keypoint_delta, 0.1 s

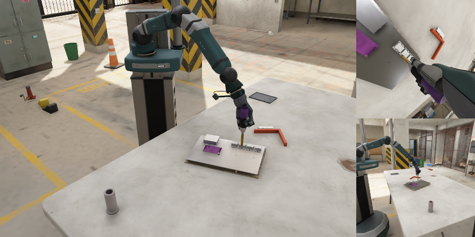R 265 651 1095, 3 50 -87, 65 65 39, 0, tips 72 92 78, 22 52 86, 5 42 73. Base. Camera 815, -2 48 88, 100 4 0

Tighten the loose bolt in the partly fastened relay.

R501491500500501500500501500t492504501i500498495m500501493
